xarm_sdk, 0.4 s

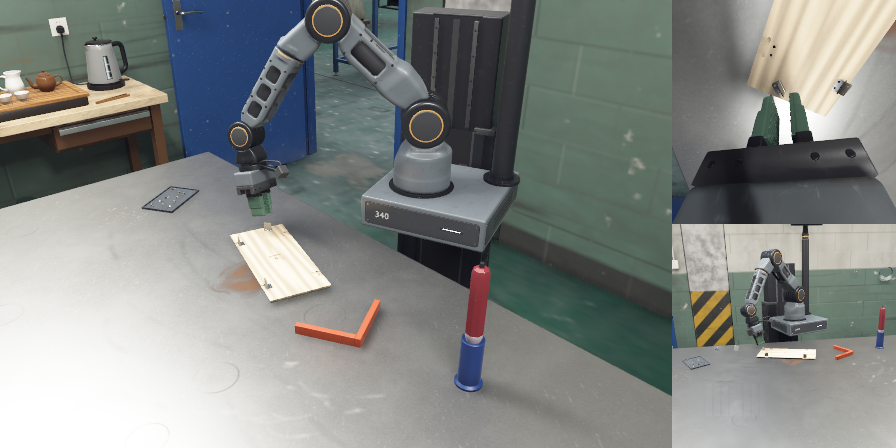R 261 -340 824, 14 25 -96, 99 -2 14, 16. Base. Camera 1324 462 1477, -77 -43 -47, -48 88 -2
arm.set_servo_cartesian([261.3, -339.6, 823.6, 171.6, -14.4, 90.9])
arm.set_gripper_position(149)
base.move(0.0, 0.0, 0.0)

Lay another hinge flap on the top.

arm.set_servo_cartesian([262.8, -344.2, 825.7, 170.9, -1.1, 103.7])
base.move(-0.1, 0.0, 0.0)
